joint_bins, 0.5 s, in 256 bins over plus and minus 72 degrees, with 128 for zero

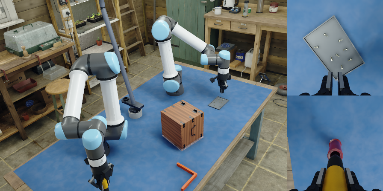R joints -51 -6 117 111 90 -51, 431 -659 207, 0 0 -100, 0 100 0, 29. L joints -28 -7 133 126 90 26, 443 471 115, 0 0 -100, -81 59 0, 8. Camera 1166 -1089 1183, -59 60 -54, 75 65 -10

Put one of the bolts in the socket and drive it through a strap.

128 123 111 106 128 128 58 126 134 135 141 129 195 27
